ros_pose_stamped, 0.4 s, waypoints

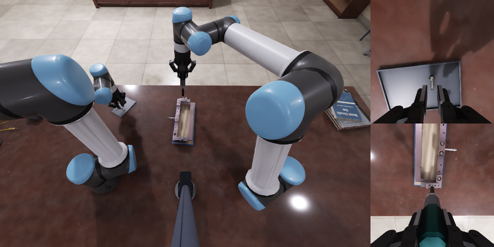R 544 19 261, -1 0 -100, 0 100 0, 29. L 493 417 50, 0 -1 -100, -79 61 -1, 16. Camera -94 1 847, 50 0 -87, 1 -100 0
right_pose: {position: {x: 0.5442, y: 0.0187, z: 0.2612}, orientation: {x: -0.001, y: -1.000, z: -0.002, w: 0.006}}
right_gripper: {position: 0.0290}
left_pose: {position: {x: 0.4929, y: 0.4172, z: 0.0496}, orientation: {x: -0.443, y: 0.897, z: -0.004, w: 0.001}}
left_gripper: {position: 0.0157}

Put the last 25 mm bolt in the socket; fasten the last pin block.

right_pose: {position: {x: 0.5442, y: 0.0188, z: 0.2592}, orientation: {x: 0.000, y: -1.000, z: -0.002, w: 0.006}}
right_gripper: {position: 0.0192}
left_pose: {position: {x: 0.4930, y: 0.4173, z: 0.0497}, orientation: {x: -0.443, y: 0.896, z: -0.004, w: 0.000}}
